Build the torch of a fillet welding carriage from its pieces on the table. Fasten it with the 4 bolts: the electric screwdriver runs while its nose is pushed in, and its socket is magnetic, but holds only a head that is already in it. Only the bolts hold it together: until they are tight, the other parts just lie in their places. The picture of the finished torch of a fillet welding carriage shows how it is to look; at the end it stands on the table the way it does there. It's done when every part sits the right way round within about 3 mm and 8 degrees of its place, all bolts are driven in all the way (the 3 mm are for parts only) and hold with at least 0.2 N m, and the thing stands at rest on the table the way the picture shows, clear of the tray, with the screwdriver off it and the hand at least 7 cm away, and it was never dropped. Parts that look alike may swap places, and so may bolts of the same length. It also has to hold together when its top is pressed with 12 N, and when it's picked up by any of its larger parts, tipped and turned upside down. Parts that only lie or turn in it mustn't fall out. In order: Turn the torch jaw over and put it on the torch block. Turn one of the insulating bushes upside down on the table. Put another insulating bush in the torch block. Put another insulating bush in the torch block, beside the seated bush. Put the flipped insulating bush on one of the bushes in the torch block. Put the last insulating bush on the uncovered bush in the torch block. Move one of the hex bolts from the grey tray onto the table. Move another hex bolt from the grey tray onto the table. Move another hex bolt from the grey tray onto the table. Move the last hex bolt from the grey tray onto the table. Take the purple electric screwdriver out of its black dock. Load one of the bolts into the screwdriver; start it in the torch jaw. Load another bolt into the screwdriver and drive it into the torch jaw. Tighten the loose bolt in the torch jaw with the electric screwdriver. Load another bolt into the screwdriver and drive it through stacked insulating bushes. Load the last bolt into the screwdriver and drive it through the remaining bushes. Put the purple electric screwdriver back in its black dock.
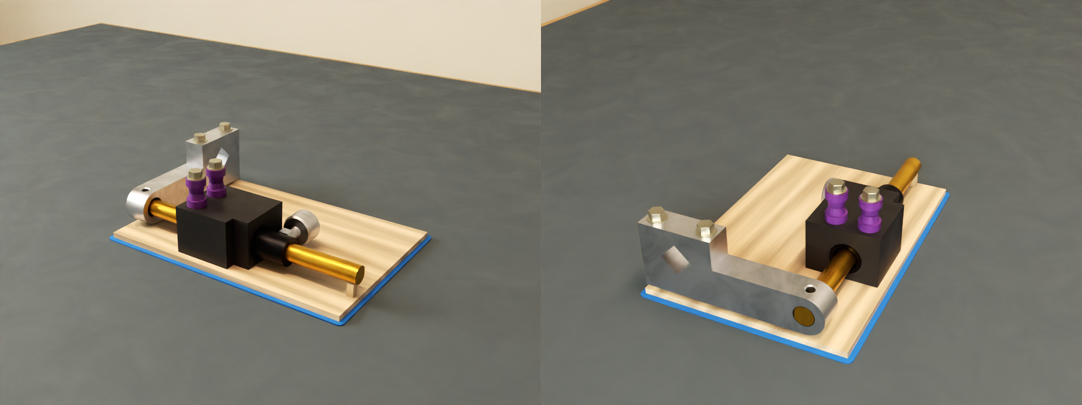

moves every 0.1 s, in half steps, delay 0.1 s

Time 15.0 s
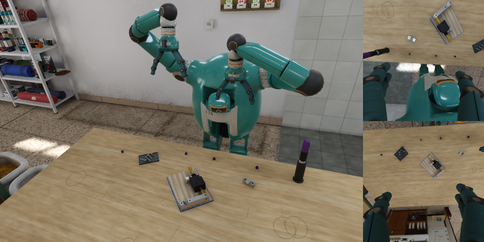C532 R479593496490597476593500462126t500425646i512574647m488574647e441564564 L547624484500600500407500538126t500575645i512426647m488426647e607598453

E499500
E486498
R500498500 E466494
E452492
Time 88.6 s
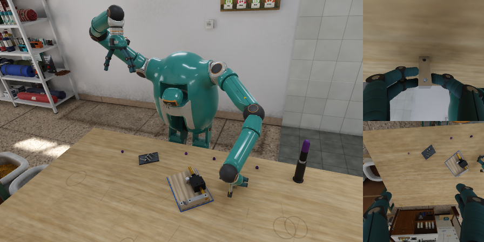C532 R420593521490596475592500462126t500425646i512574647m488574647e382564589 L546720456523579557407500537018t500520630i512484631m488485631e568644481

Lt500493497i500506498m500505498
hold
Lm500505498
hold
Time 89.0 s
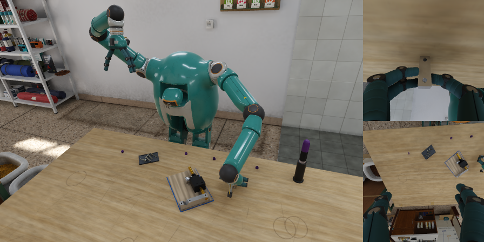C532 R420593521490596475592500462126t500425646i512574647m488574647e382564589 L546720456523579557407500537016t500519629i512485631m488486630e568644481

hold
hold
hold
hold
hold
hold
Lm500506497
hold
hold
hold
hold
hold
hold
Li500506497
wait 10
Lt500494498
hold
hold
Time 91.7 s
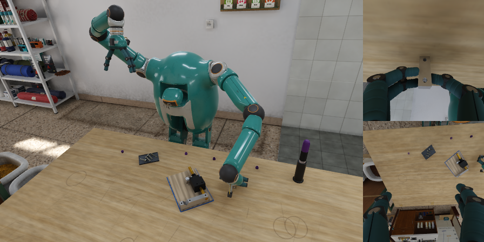C532 R420593521490596475592500462126t500425646i512574647m488574647e382564589 L546720456523579557407500537016t500519629i512485631m488486630e568644481

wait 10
Li500506498
L500498500
L501488502
L500476500
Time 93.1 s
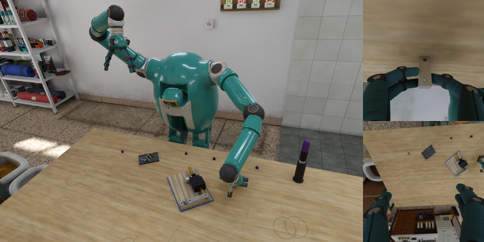C532 R420593520490596475592500462126t500425646i512574647m488574647e382564589 L546720456523579557407500537016t500519630i512486631m488486630e568644481

L498462496498502501500
L493454494494504502500
L481460491486508508500
L466474486475514513500
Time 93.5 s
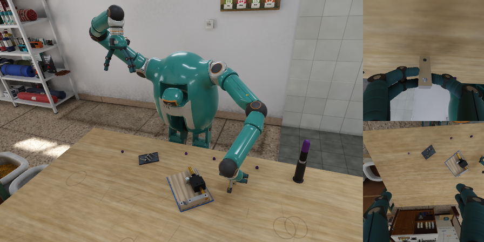C532 R420593520490596475592500462126t500425646i512574647m488574647e382564589 L544711456523581554408500540016t500519630i512486631m488486630e573638481

L448488480465522519500
L435496475458528524500i500506497
L432498472456530529500e525480509
L431498470455530534500
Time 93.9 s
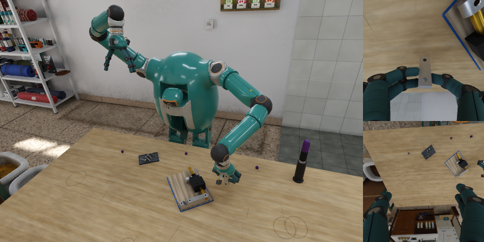C532 R420593521490596476592500462126t500425646i512574647m488574647e382564589 L534709451519594530415500553016t500519630i512486631m488486630e577635483

L431498468457532537500
L432500467459532541500
L433500469459530543500
L434502471463530546500
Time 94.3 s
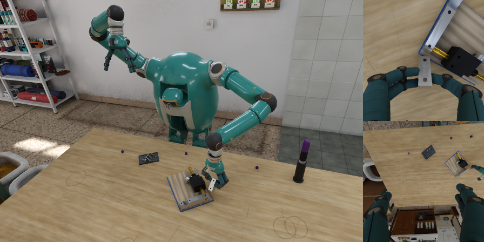C532 R420593521490596475592500462126t500425646i512574647m488574647e382564589 L516709442490599492433499574016t500519630i512486631m488486630e584634487

L436502470468532548500
L437502468471532549500
L436502466473530550500
L436504466475530549500
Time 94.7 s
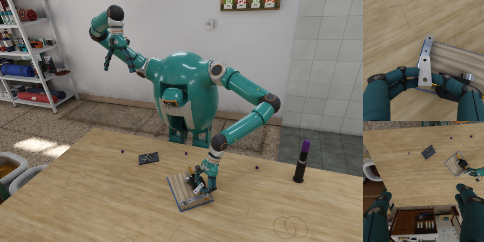C532 R420593521490596475592500462126t500425646i512574647m488574647e382564589 L503709436458588477450498587016t500519630i512486631m488486630e588639490

L448506469479524543500
L462512477486518534500
L479524485491510521500
L489532494496504510500
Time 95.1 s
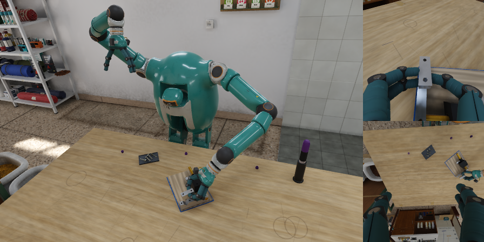C532 R420593520490596475592500462126t500425646i512574647m488574647e382564589 L490710430429566477468499595016t500519630i512486631m488486630e585651492

L495526498
L499518498
L502510499
hold
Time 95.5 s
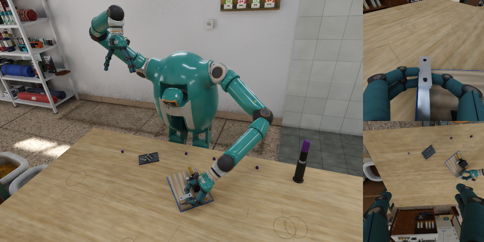C532 R420593521490596475592500462126t500425646i512574647m488574647e382564589 L489715429425562477470499595016t500519630i512486631m488486630e583657494

hold
hold
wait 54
L499500498500502504500i500506496
L498500496499502507500
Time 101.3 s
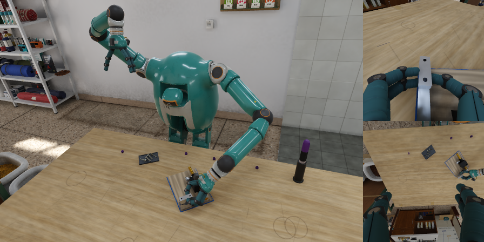C532 R420593521490596475592500462126t500425646i512574647m488574647e382564589 L489716429425562477470499595016t500519630i512486631m488486630e583658494

L498502496500500506500m500505498
Li500506497
hold
hold
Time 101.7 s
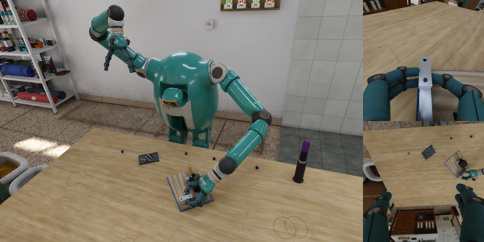C532 R420593520490596475592500462126t500425646i512574647m488574647e382564589 L488716429423559477470498596016t500519630i512486630m488486630e582660495

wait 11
Li500505498
hold
hold
Lt500494497
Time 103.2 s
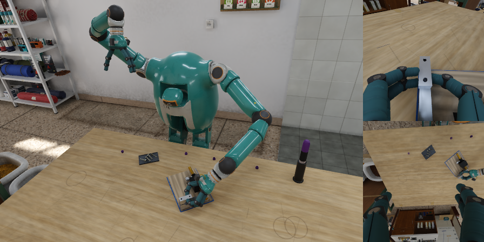C532 R420593521490596475592500462126t500425646i512574647m488574647e382564589 L488716429423559477470498596016t500519630i512486631m488486630e582660495

Li500506497
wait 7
Lm500505497
hold
hold
hold
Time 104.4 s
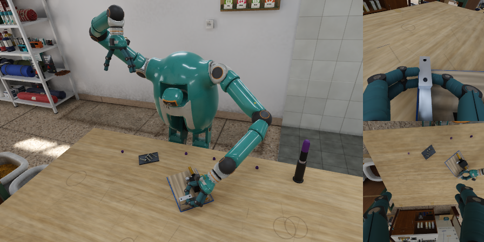C532 R420593521490596475592500462126t500425646i512574647m488574647e382564589 L488716429423559477470498596016t500519630i512486631m488486630e582660495

Lm500505498
hold
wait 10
L500498500499502498500
L500498500500502496500
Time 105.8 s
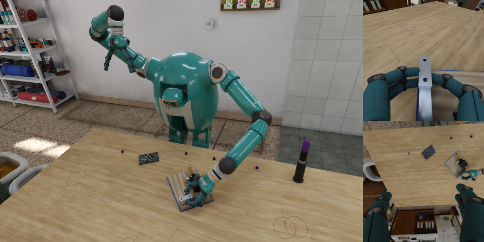C532 R420593521490596475592500462126t500425646i512574647m488574647e382564589 L488716429423559478471498596016t500519630i512486631m488486630e582660495

L500500500501502493500
Le497486493
hold
hold
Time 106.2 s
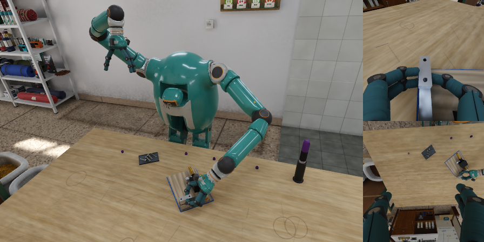C532 R420593521490596475592500462126t500425646i512574647m488574647e382564590 L488715429424562479472499596016t500519630i512486631m488486630e582658493

hold
hold
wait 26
Li500505498
hold
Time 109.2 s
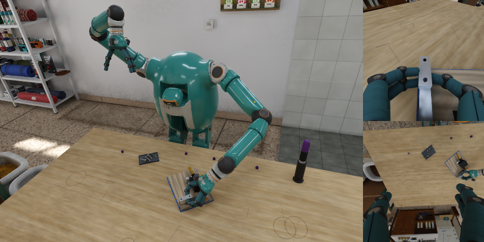C532 R420593521490596475592500462126t500425646i512574647m488574647e382564589 L488716429424562479472498596016t500519630i512486631m488486630e582658493

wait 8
Li500506497
hold
hold
hold
hold
hold
L500502500
hold
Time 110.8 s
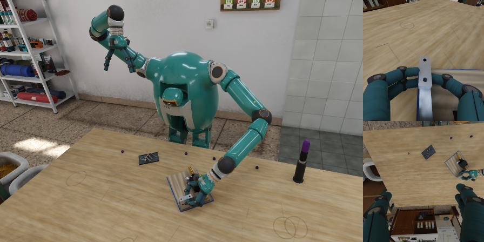C532 R420593521490596475592500462126t500425646i512574647m488574647e382564589 L488716429424562479472498596016t500519630i512486631m488486630e582658493

hold
hold
L500502500
hold
hold
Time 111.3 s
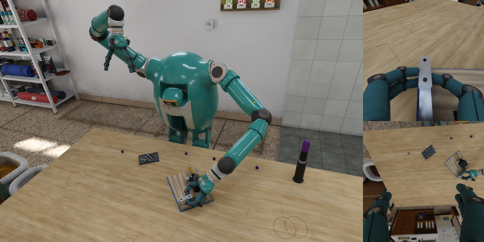C532 R420593521490596475592500462126t500425646i512574647m488574647e382564589 L488716429424562479472498596016t500519630i512486631m488486630e581658493

L500500500
hold
L500502500
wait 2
L500500500
hold
L501502502
hold
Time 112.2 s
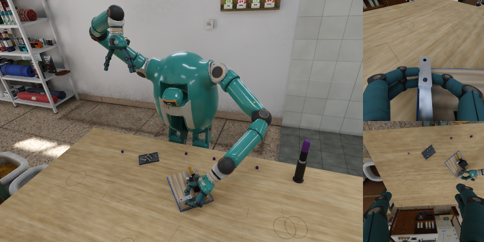C532 R420593521490596475592500462126t500425646i512574647m488574647e382564589 L488717429424562479472498596016t500519630i512486631m488486630e581658493

hold
L500500500
L500502500
hold
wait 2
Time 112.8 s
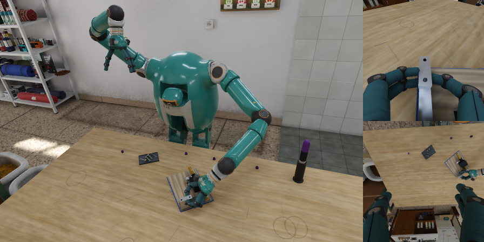C532 R420593521490596475592500462126t500425646i512574647m488574647e382564589 L488717429424562479472498596016t500519630i512486631m488486630e581659494

hold
Le483576537
hold
hold
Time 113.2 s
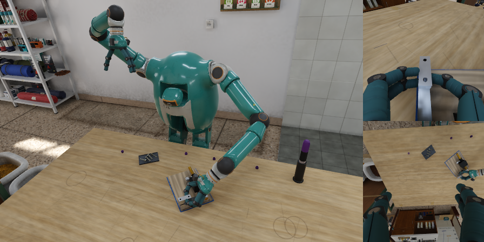C532 R420593520490596476592500462126t500425646i512574647m488574647e382564589 L488717429424562479472498596016t500519629i512486631m488486630e580664496

L494492500498502501500
L492494501
hold
hold
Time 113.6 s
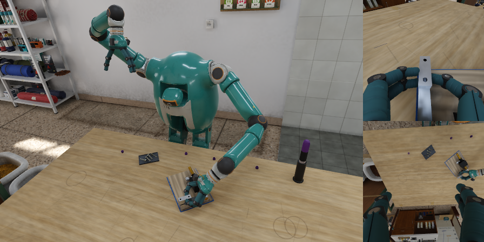C532 R420593520490596475592500462126t500425646i512574647m488574647e382564589 L488717429424562479473499596016t500519629i512486631m488486630e579668498

hold
Le508476488
hold
hold
hold
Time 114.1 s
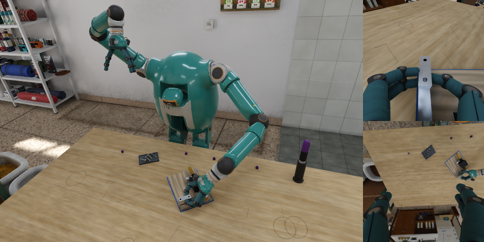C532 R420593520490596476592500462126t500425646i512574647m488574647e382564589 L487717429424562479473499596016t500519629i512486631m488486630e580665497

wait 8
L500500500
L504500498
hold
L504500498m500505497
L502500499
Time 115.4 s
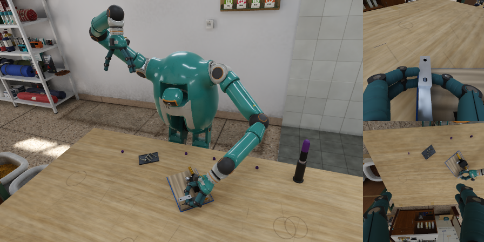C532 R420593520490596476592500462126t500425646i512574647m488574647e382564589 L488717429424562480473499596016t500519629i512486631m488486630e580665497

hold
L500500500
L500502500
hold
hold
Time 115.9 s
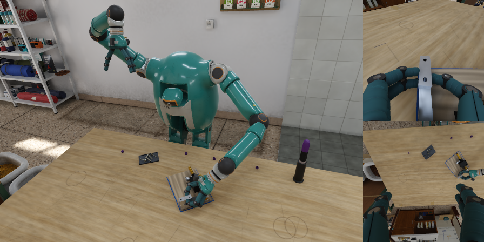C532 R420593521490596475592500462126t500425646i512574647m488574647e382564589 L488717429424562479473499596016t500519629i512486631m488486630e580666497

L500502500
hold
L501502502
hold
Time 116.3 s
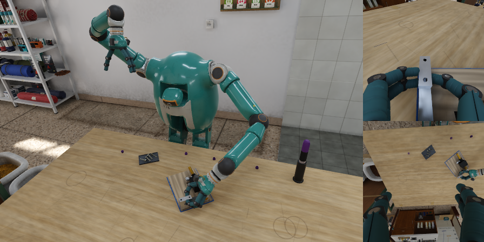C532 R420593521490596475592500462126t500425646i512574647m488574647e382564589 L488717429424561479473499596015t500519629i512486630m488486630e580666497

L500500500t500493497m500505498
hold
hold
Li500506498m500506498
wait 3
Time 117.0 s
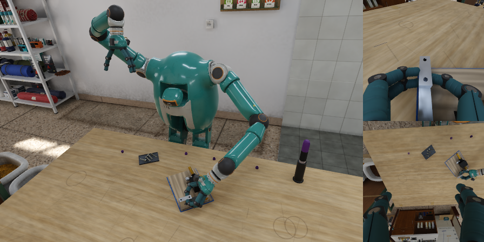C532 R420593521490596475592500462126t500425646i512574647m488574647e382564589 L488717429424562479473499596014t500518630i512487631m488487630e580666497

Lt500492496i500506497
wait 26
L500500500
L502496499500496500500
L502494499500494500500
hold
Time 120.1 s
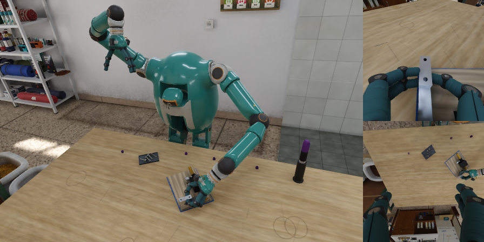C532 R420593520490596476592500462126t500425646i512574647m488574647e382564589 L488717429424562478471499596014t500518630i512487631m488487630e580665497

L500498500
hold
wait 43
L502502499
hold
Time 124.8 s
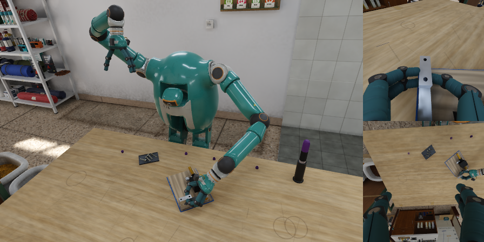C532 R420593521490596475592500462126t500425646i512574647m488574647e382564589 L489717429425562477470499596014t500518630i512487631m488487630e581665497

L501502502
hold
L500502500
L500502500
